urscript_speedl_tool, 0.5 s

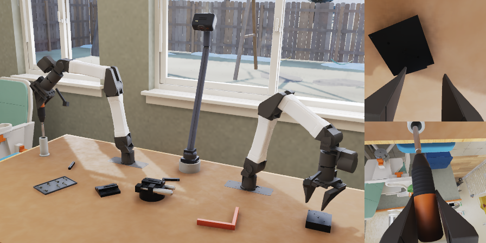R -676 473 1841, -69 72 13, -19 0 -98, 36. L 492 671 1271, 1 100 3, -59 -2 81, 63. Camera 728, 1 28 96, 100 -2 0

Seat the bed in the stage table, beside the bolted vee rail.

speedl(in_tool([0.000, 0.000, 0.000, 0.00, 0.00, 0.00]), a=5) # right
rq_move(167) # right
speedl(in_tool([-0.022, -0.017, 0.002, -0.01, 0.00, -0.70]), a=5) # left
rq_move(39) # left
